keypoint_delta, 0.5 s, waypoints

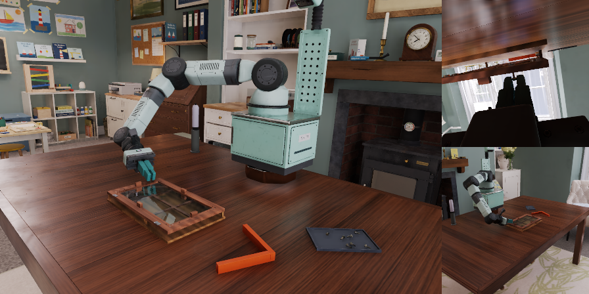R -218 341 942, 55 34 -76, 81 -1 58, 6. Camera 395, 1 25 97, 100 -3 0

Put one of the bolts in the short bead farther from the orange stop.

R500503500505500504496500497
